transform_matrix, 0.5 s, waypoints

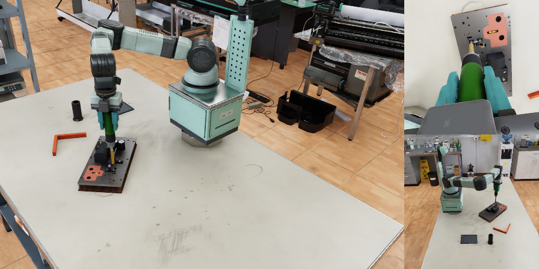R 468 17 244, 0 0 -100, 72 -70 0, 35. Camera 1001 1020 933, -59 -60 -54, -74 68 5
matrix: 0.697 0.717 -0.001 0.468 0.717 -0.697 -0.004 0.017 -0.004 0.003 -1.000 0.244; gripper: 0.035

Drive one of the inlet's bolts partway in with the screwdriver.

matrix: 0.697 0.717 -0.001 0.468 0.717 -0.697 -0.005 0.017 -0.004 0.003 -1.000 0.232; gripper: 0.025
